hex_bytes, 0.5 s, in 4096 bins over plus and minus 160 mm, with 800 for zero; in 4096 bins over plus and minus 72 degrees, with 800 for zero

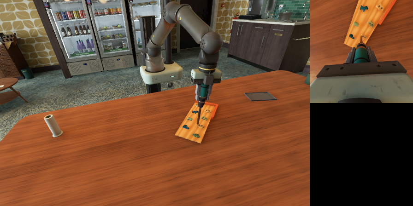R 182 347 584, -7 100 -4, 100 7 4, 33. Base. Camera 522, -4 53 85, 100 8 0

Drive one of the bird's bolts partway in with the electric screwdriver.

8248A886383B7E57FDCB0800800800
